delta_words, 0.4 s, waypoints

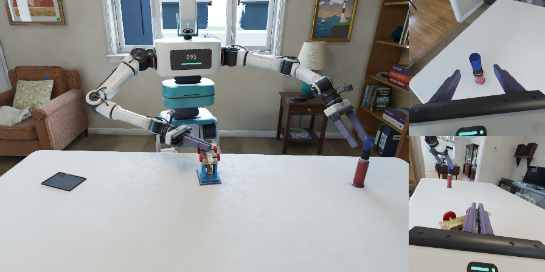R 14 495 1010, 86 15 -49, -49 -3 -87, 6. L 605 454 985, 47 71 -53, -75 1 -66, 90. Base. Camera 642, 0 40 91, 100 0 0

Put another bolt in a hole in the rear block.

R down 4 tipaway 0 close 6 L right 0 B500500500
